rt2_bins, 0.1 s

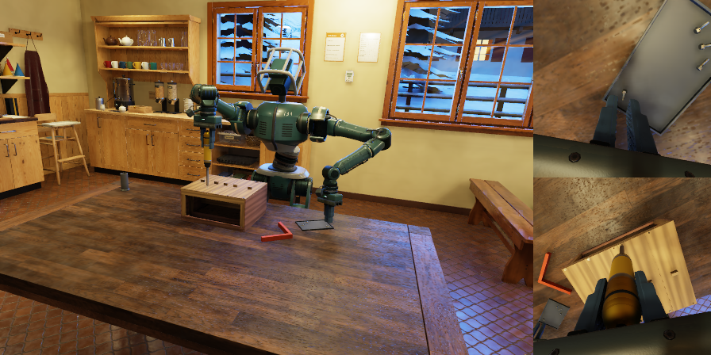R 566 -151 1111, 0 0 -100, -21 -98 0, 31. L 370 342 797, 11 6 -99, -61 -78 -12, 12. Base. Camera 1799 502 1369, -92 -29 -27, -32 95 5

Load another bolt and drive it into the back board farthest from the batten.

0 128 128 124 128 128 128 254 129 128 125 128 128 128 226 128 128 128
